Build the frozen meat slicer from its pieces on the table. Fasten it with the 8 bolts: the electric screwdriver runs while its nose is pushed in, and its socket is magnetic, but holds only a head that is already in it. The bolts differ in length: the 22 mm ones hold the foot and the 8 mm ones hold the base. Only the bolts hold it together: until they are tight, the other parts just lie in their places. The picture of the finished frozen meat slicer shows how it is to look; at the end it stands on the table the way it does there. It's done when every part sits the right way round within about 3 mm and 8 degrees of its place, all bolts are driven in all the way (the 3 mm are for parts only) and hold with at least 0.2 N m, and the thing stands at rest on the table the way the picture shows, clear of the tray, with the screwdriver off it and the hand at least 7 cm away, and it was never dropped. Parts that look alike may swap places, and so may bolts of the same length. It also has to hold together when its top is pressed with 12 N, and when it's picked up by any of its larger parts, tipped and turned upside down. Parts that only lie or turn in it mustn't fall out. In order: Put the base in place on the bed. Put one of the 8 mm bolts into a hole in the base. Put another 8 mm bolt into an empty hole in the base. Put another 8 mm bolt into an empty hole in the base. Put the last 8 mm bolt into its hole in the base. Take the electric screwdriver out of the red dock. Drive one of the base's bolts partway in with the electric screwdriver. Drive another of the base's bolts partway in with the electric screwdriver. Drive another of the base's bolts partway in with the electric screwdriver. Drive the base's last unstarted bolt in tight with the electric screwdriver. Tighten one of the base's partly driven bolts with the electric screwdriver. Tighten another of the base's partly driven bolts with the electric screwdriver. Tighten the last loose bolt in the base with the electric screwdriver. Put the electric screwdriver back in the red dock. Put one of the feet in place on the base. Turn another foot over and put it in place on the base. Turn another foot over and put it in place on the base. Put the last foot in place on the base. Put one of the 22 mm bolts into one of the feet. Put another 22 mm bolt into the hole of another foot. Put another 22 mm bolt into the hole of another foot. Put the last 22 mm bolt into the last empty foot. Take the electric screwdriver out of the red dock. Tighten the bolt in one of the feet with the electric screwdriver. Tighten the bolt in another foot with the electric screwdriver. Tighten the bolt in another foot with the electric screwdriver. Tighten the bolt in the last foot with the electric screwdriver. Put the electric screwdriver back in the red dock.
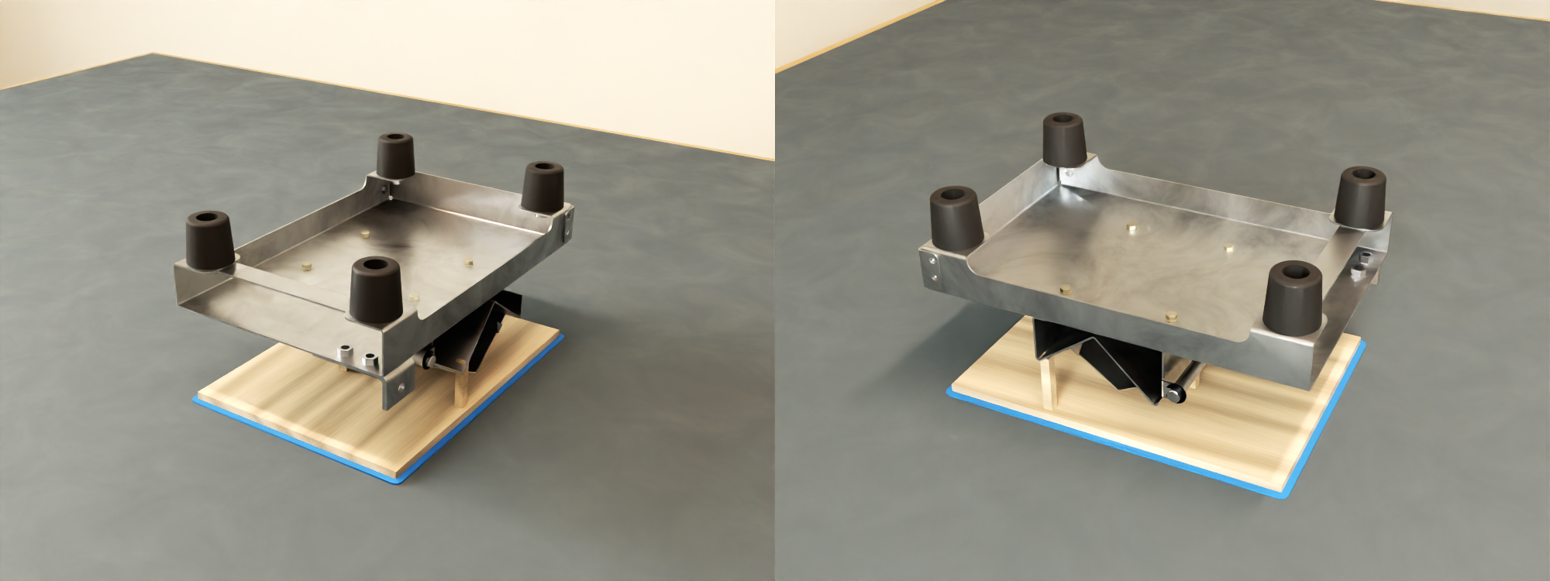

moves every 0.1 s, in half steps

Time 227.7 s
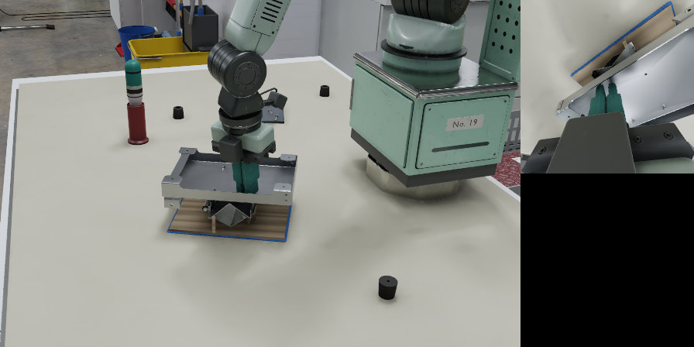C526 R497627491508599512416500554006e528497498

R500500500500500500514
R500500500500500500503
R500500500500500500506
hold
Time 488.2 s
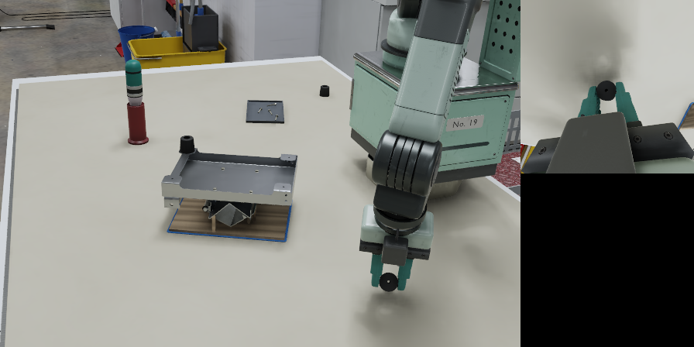C526 R550639445506596529402500522027e567513468

R501502502538500491500
R500502503537500492500
R500502503537500492500
R501500502532500493500
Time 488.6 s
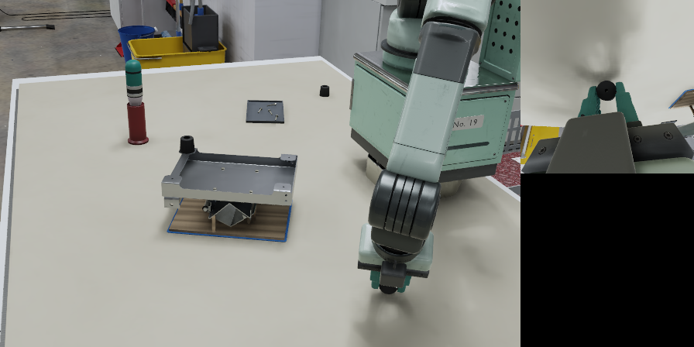C526 R550639445511584553402500522027e566527463

R501502502528500494500
R500506500524500495500
R500512500516500495500
R500518500509500496515
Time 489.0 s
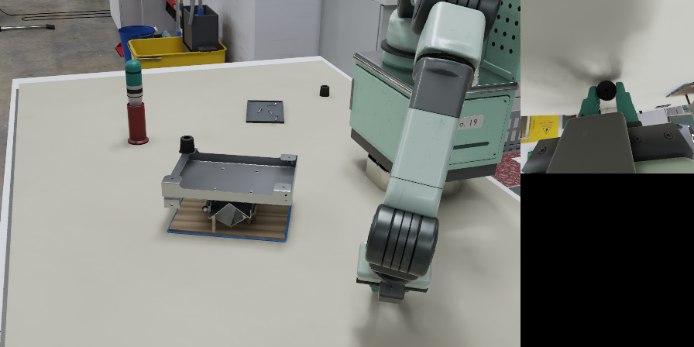C526 R550640445514575565402500522027e564539461

R501516502
hold
hold
R500500500
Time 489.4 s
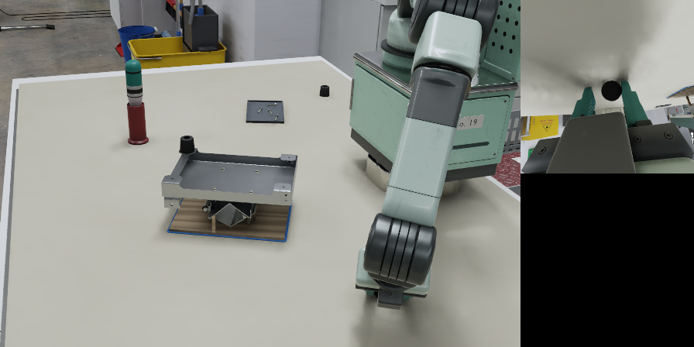C526 R550642445515574566402500522042e564542461

hold
hold
hold
R500500500501500502500
hold
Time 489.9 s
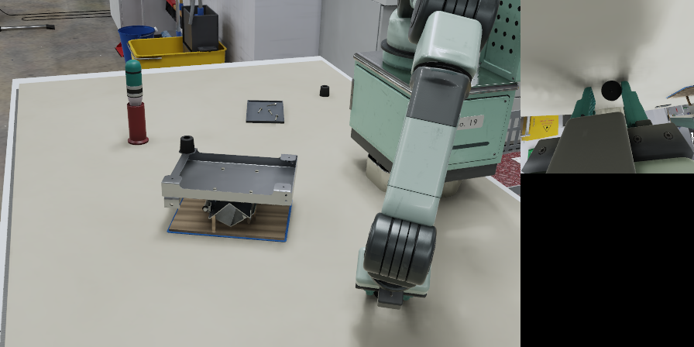C526 R550642445515574566402500522042e564542461

hold
hold
R500500500493500500500
R500498500484500502500
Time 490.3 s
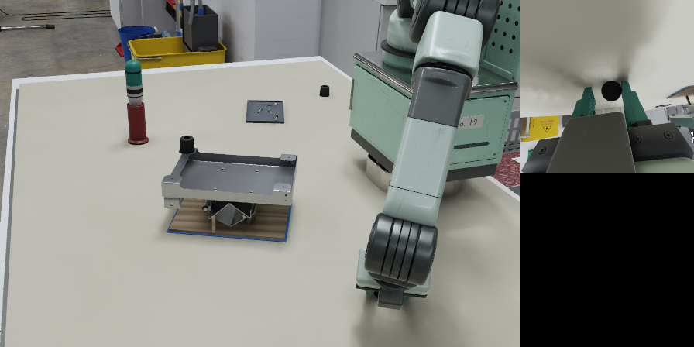C526 R550642445514575565402500522042e564541461

R499496498476500505500
R499496498470500507500
R500496500466500508500
R500498500463500508500
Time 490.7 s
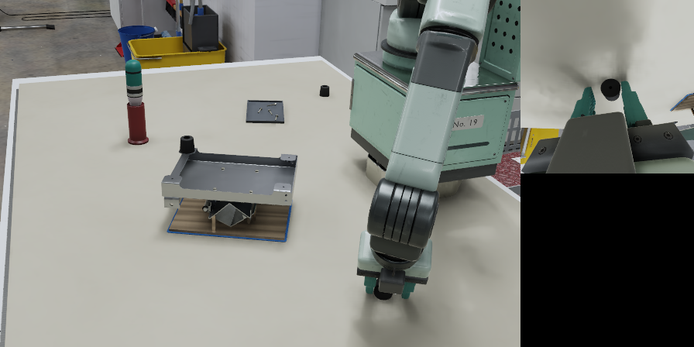C526 R550642445511587548402500522042e566527463

R500498500462500509500
R500498500462500509500
R502498499462500509500
R499498498463500508500
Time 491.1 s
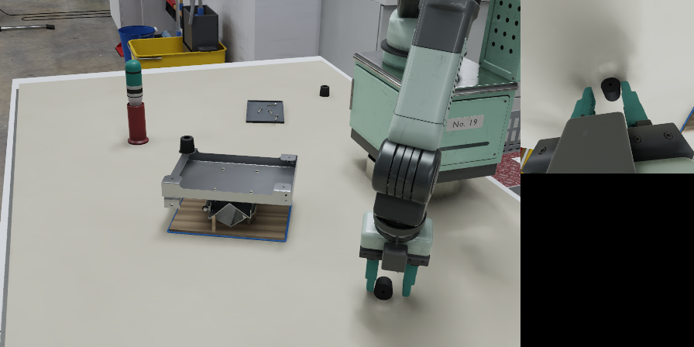C526 R550641445505597522402500522042e566513468

R499498498462500509500
R500500497462500509500
R500500497463500508500
R499500498463500508500
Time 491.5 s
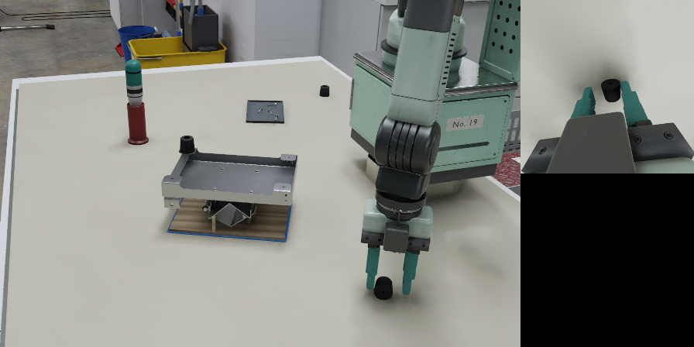C526 R550641445499600495402500522042e561505473

R499500498462500509500
R500500500462500509500
R499500498462500509500
R499502498462500509500e435524514
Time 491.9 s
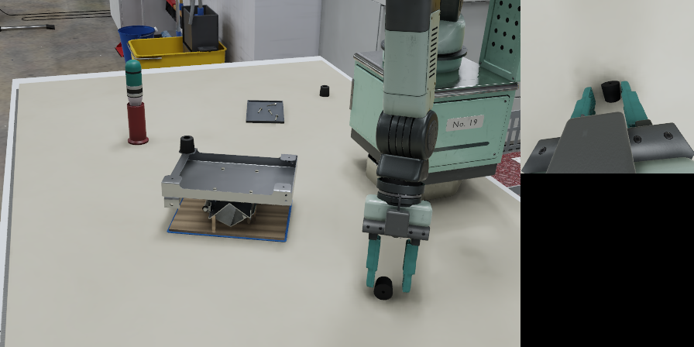C526 R550641445492594468402499522042e550505477

R500502500460500507500
R499500498460500507500
R500502497463500508500
R502502499468500507500
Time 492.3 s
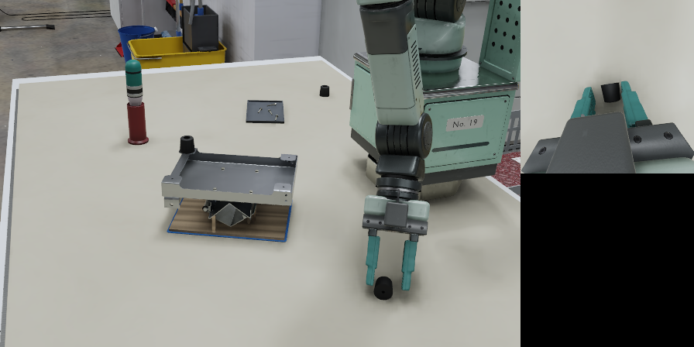C526 R550641445487582444402500522042e539514477

R500502500472500506500
R499500498476500505500
R500502500482500503500
R500502500487500502500
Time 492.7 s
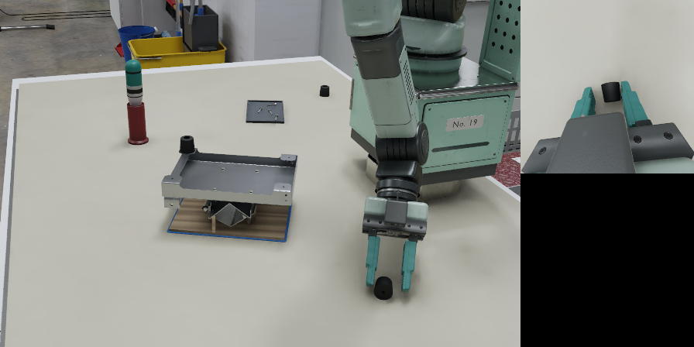C526 R550642445484570431402500522042e535523476

hold
hold
R500500500
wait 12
R500500500500500500460
R500500500500500500460
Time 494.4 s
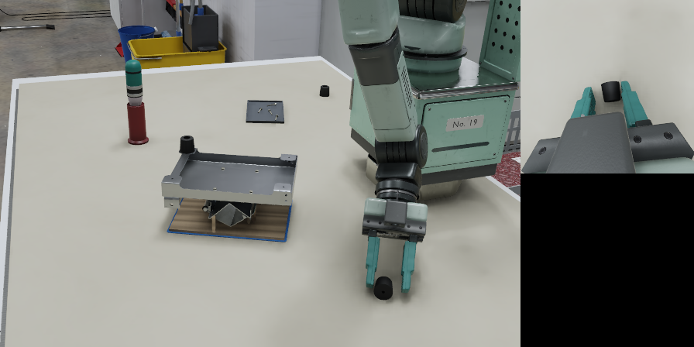C526 R550642445484568429402500522041e534525476

R500500500500500500460
R500500500500500500465
hold
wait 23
R500496500
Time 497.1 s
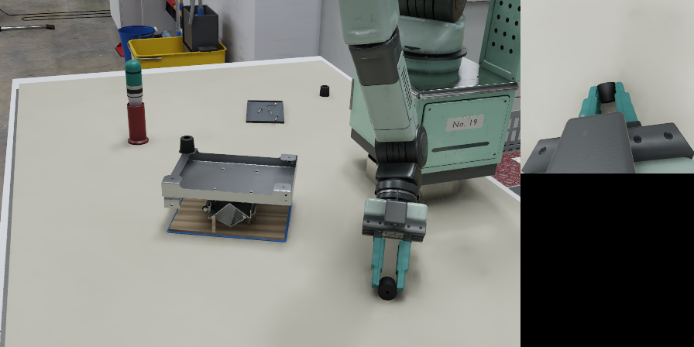C526 R550642445484568429402500522025e534525476

R498482501
R497466502503500500500
R488464511513500498500
R481470522524500495500
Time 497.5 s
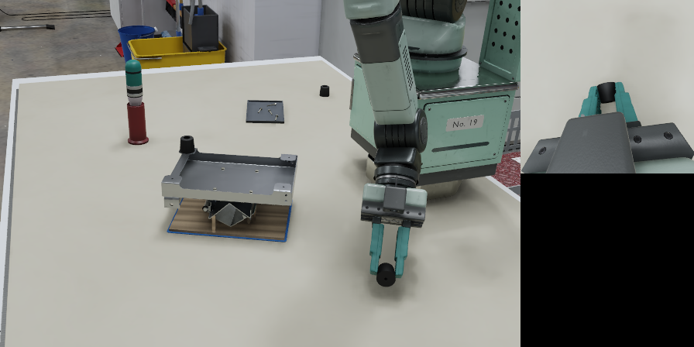C526 R548636446485572433402500522025e535516478

R473476528532500493500
R471480532536500491500
R470480533537500492500
R470480533537500492500
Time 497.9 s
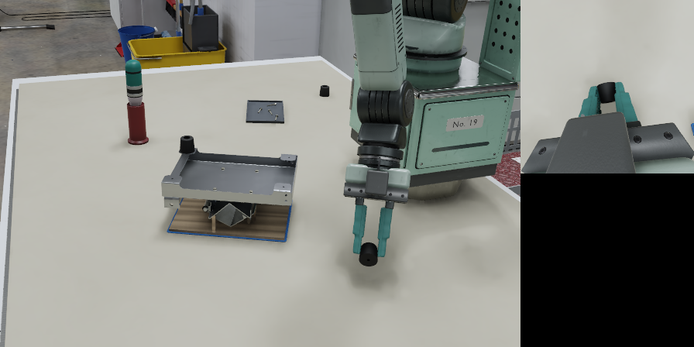C526 R542631453489588453402500522025e537500487

R470480533537500492500
R470480533537500492500
R468480531537500492500
R466480531537500492500
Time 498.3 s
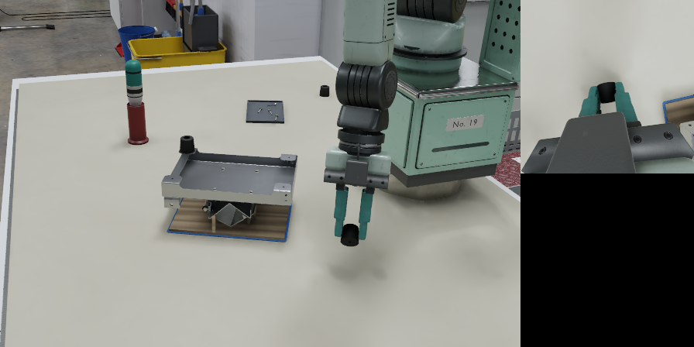C526 R536627460495597478402500522025e542491492

R466480531537500492500
R464482529536500491500
R463482528537500492500
R463482530537500492500
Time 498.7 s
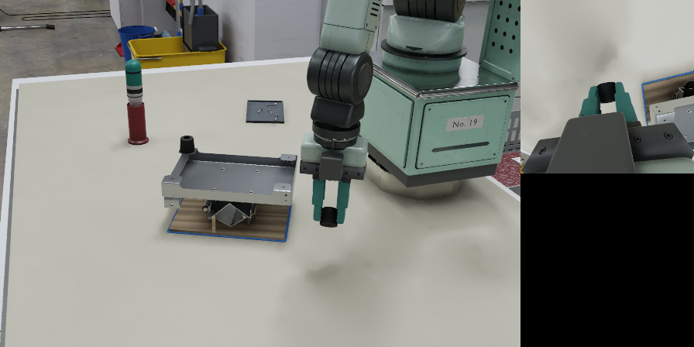C526 R528623466501600504402500522025e546489491

R464482529537500492500
R466482531537500492500
R468482531537500492500
R471482534537500492500
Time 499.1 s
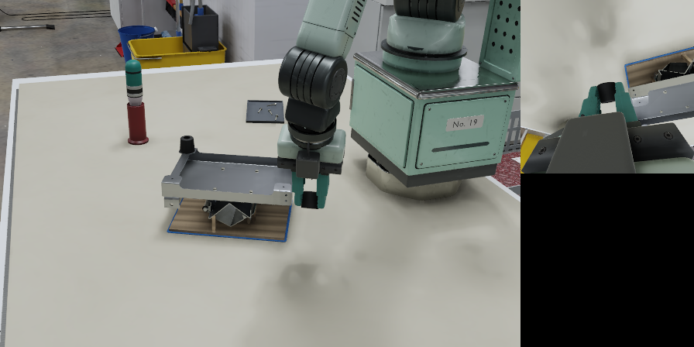C526 R521619472507595530402500522025e546493488

R474482535537500492500
R476482535537500492500
R479480536537500492500
R481480534537500492500
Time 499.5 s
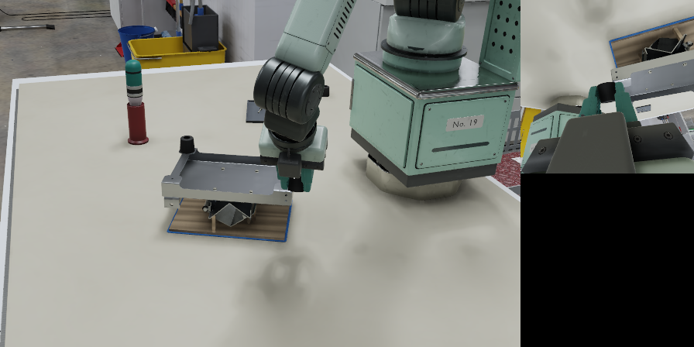C526 R516615480512583554402500522025e544499483

R482484533532500493500
R483490530530500493500
R485498526525500494500
R489508518519500496500
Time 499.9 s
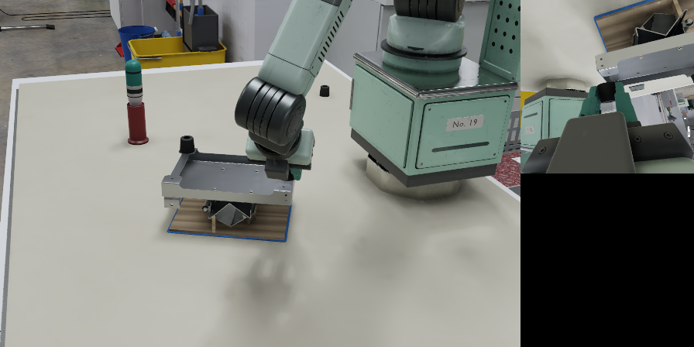C526 R513613486516570569402500522025e541507480

R493518510512500499500
R498524504
R500518500
hold
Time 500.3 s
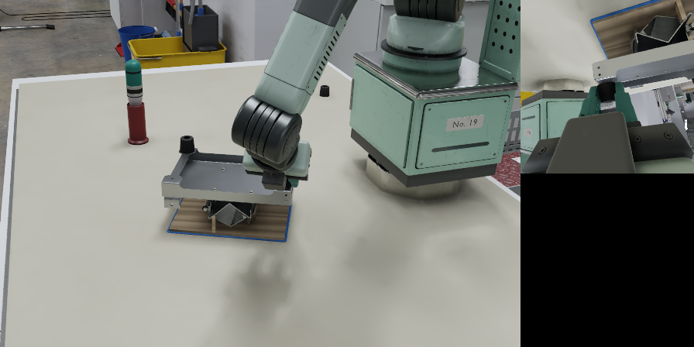C526 R512617487516568572402500522025e540512477

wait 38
R498500501
R497502500
R497502500
R498502501
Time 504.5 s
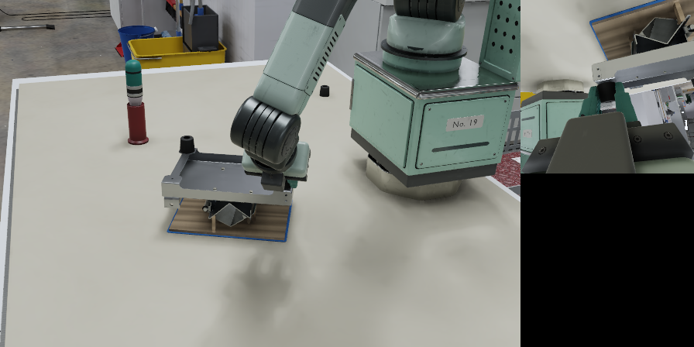C526 R512617487516568572402500522025e540513477

hold
hold
hold
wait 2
Re489498508
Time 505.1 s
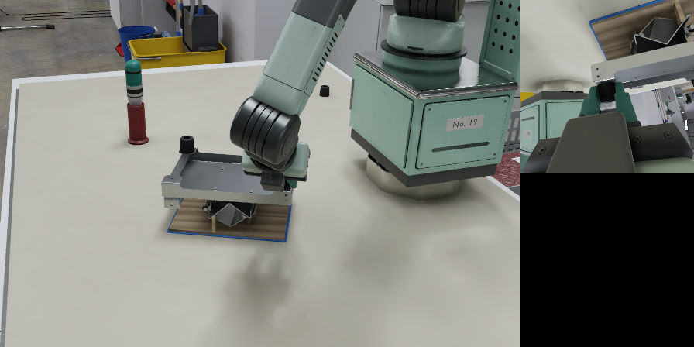C526 R512617487516568572402500522025e540513477

hold
hold
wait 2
R499502498
hold
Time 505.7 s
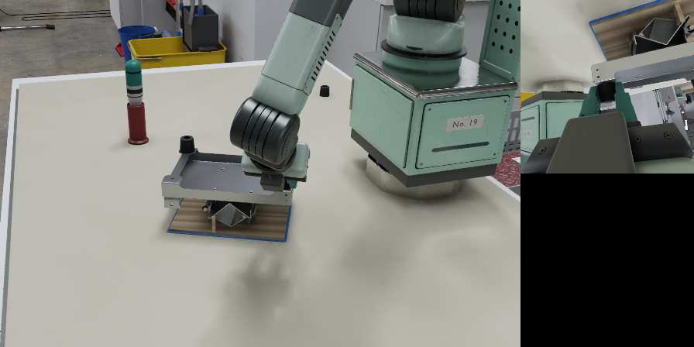C526 R512617487516568572402500522025e538513478

hold
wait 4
Re494498505
hold
hold
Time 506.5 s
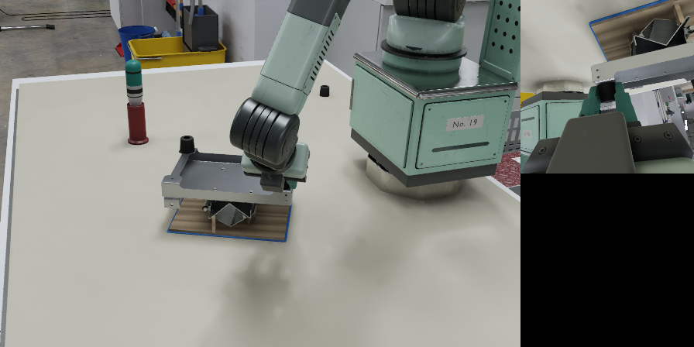C526 R512617487516568572402500522025e537513479

hold
hold
R500502500
hold
R500502500
hold
R500502500
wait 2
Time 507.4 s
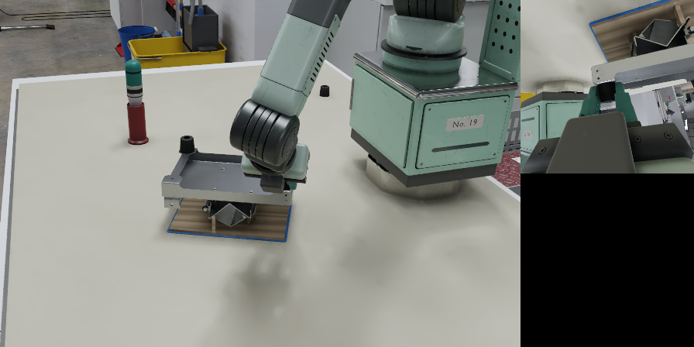C526 R512618487516568572402500522025e537513479

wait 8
Re481498512
R500502500499500498517
hold
hold
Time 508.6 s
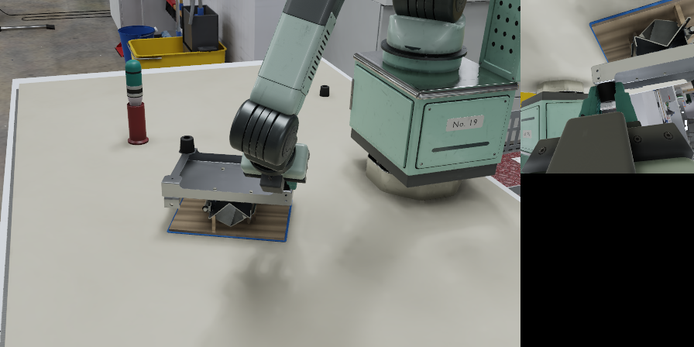C526 R512618487516568572402500522029e535513480

R500502500
hold
hold
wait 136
R498490491
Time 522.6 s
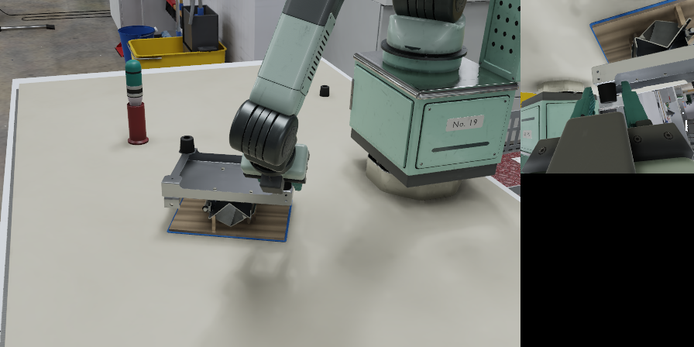C526 R512618487516568572402500522042e535513480

R494474479
R487458480497504502500
R480450493492508503500
R472458526486514505500
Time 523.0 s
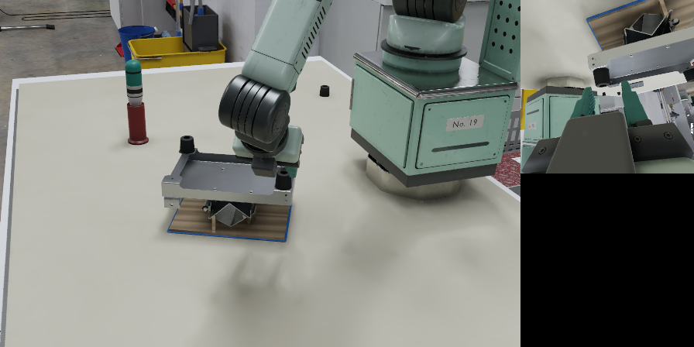C526 R508609484518571568403500526042e535508483

R468478564482518506500
R465492586480522507500
R466498591480522507500
R465500594480520507500
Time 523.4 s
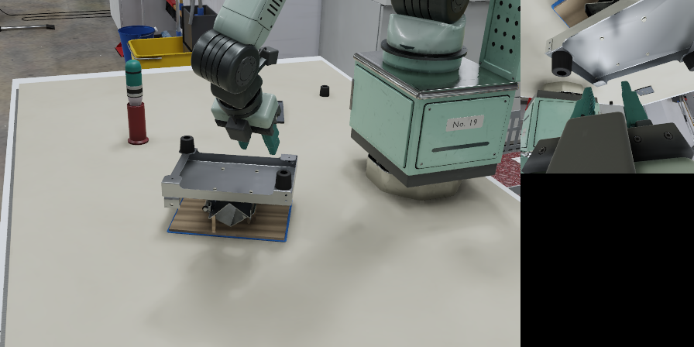C526 R501608502523581554408499540042e530497496

R468502591482520509500
R472504589482518509500
R471504592484518509500
R472504596484518509500
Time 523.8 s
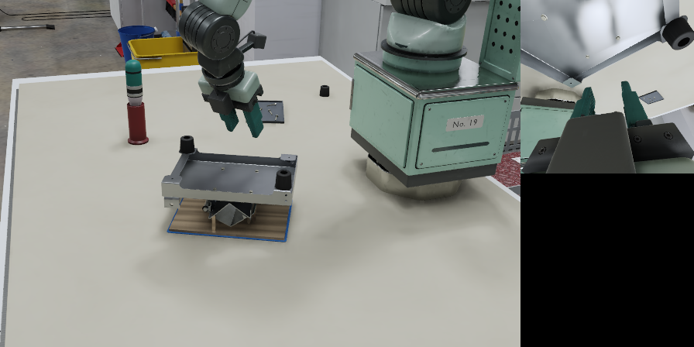C526 R495608521524588540415499552042e525490510

R475504596484518509500
R478504597486518511500
R478504597486518511510
R480506600487518512500
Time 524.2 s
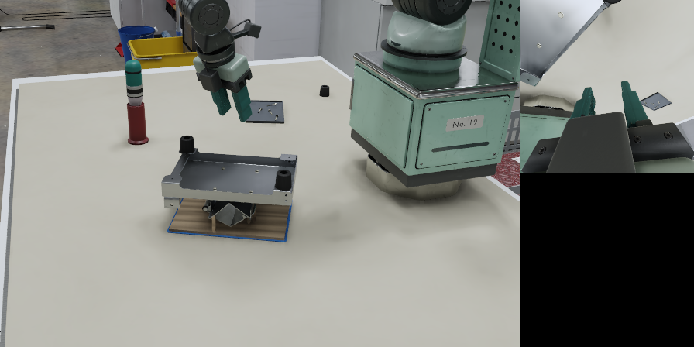C526 R490609542522594527423500563042e520485525

R484506599487518512500
R490506600487518512500
R494506599487518512500
R503506598488518514500
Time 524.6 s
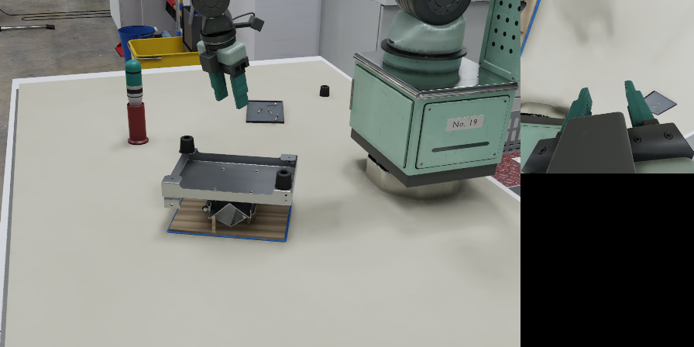C526 R488611563516598515432500573052e518483542

R509506596486520515500
R518508594488518514500
R527508592489518516500
R535508594489520516500
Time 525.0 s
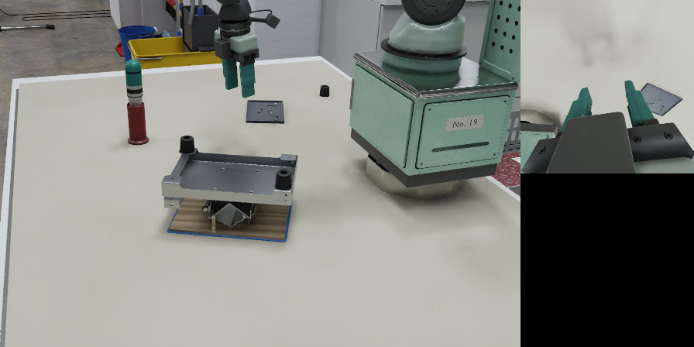C526 R493612584506600505443499582052e521481562

R539506588490520517500
R545508584490518517500
R554508585490520517500
R558508581490520517500
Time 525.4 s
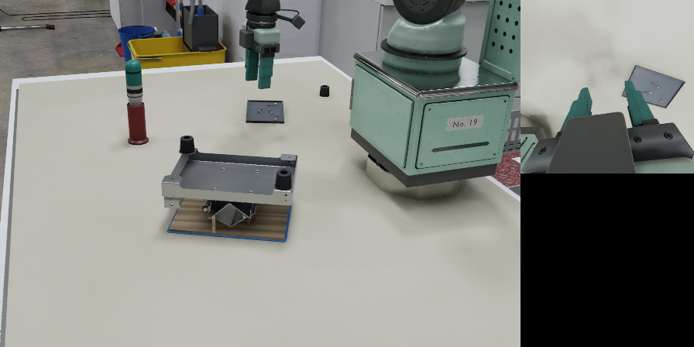C526 R503614602494600498455499589052e531480584

R560508577492520519500
R568510574492520519500
R572508569493520518500
R575508564493520518500
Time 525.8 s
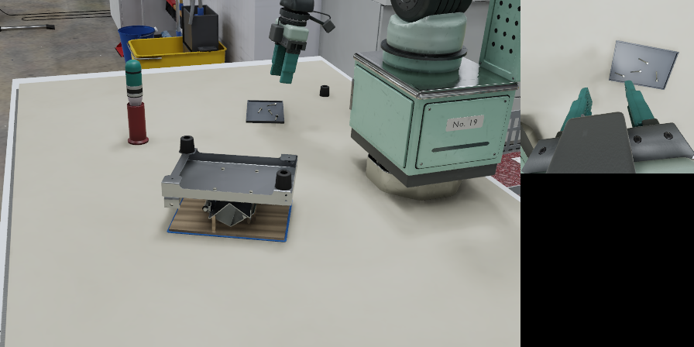C526 R517616617480598494469499595052e552482605

R578508564494520519500
R582510559496520521500
R584510552496520521500
R588510547496522521500
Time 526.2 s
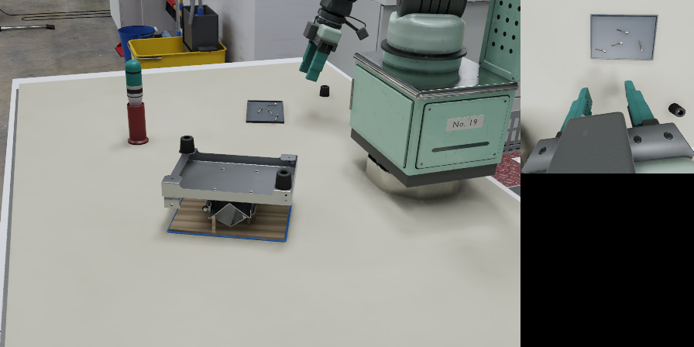C526 R535618629465594495483499599052e582487618

R587512542497520520500
R593514538497520520500
R594512532498520521500
R594512525498522521500
